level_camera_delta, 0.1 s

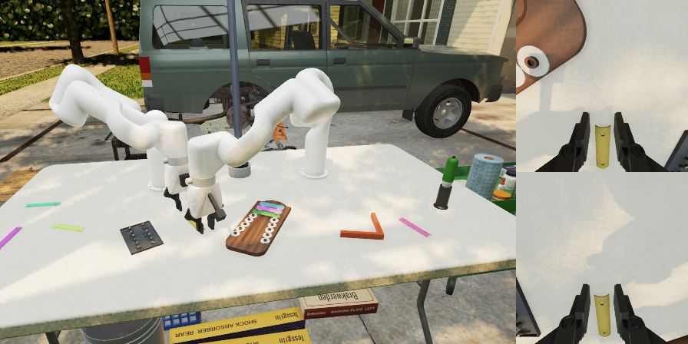R -259 552 971, 3 100 -4, 83 0 55, 30. L -166 558 847, -3 100 3, -80 0 -61, 30. Camera 1360, 0 41 91, 100 0 0

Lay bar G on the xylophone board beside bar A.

R499506501500493501500 L500501500
